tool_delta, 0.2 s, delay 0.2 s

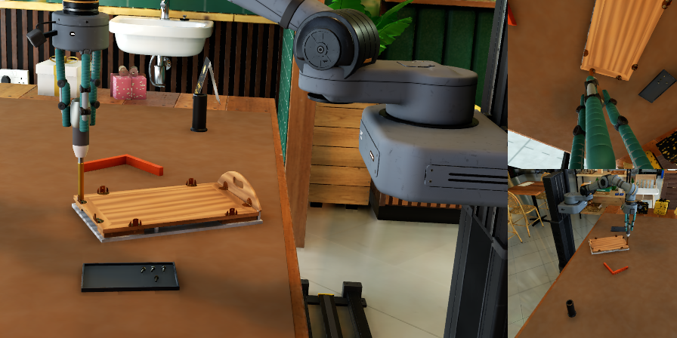R -302 346 1454, -1 100 3, 100 1 -9, 37. Base. Camera 528, 2 28 96, 100 -6 0

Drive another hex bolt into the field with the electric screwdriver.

R499501505500500500483 B500500500
